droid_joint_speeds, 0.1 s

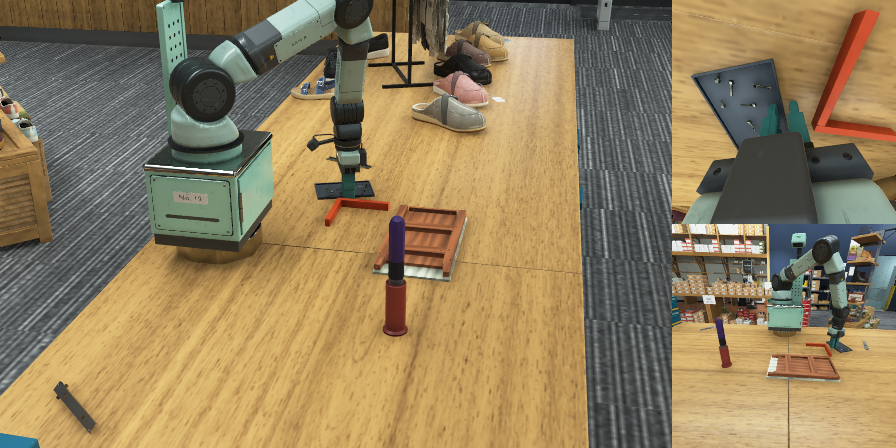R joints -37 60 24 113 -68 23 95, 232 324 15, 1 0 -100, 35 -94 1, 17. Camera 688 -1697 901, -21 88 -43, 97 23 -1

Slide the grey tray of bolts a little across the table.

[0.00, 0.00, 0.00, 0.00, 0.00, 0.00, 0.00, 0.81]
